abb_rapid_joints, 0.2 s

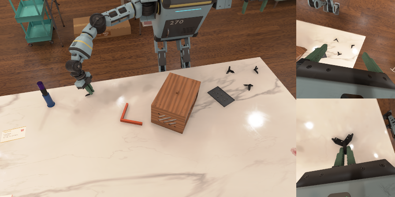R joints 101 78 -104 50 -50 68 80, 416 -685 32, 18 29 -94, -86 52 0, 9. L joints 41 120 17 126 133 -96 39, 297 360 400, 0 0 -100, 0 100 0, 110. Torso joints 407. Base. Camera 1422 -511 1082, -63 12 -76, 20 98 -1
T_ROB_R: MoveAbsJ [100.7,78.4,-104.1,49.8,-50.5,67.5,80.4], vmax, fine, tool0;
T_ROB_R: g_MoveTo 9.5;
T_ROB_L: MoveAbsJ [40.9,120.4,17.3,126.1,133.2,-95.8,39.3], vmax, fine, tool0;
T_ROB_L: g_MoveTo 110.0;
Set_torso [406.9];
Set_base [0.0,0.0,0.0];

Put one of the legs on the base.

T_ROB_R: MoveAbsJ [102.6,79.5,-103.4,51.6,-52.8,68.7,81.2], vmax, fine, tool0;
T_ROB_R: g_MoveTo 6.1;
Set_base [0.1,-0.1,0.0];
